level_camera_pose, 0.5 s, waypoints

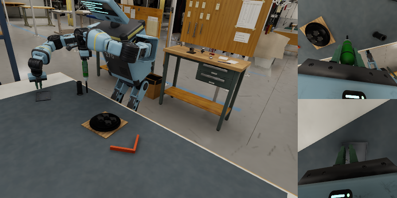R -768 654 1279, -17 96 22, 79 1 61, 12. L -363 416 1124, 1 100 0, -38 0 92, 33. Base. Camera 1466, 4 47 88, 100 -10 0
R308663570483596522579501561012 L409604531501600500462500592033 B500500500

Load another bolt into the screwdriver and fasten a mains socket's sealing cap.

R308666570483596522579501561012 L409604531500600500462500592000
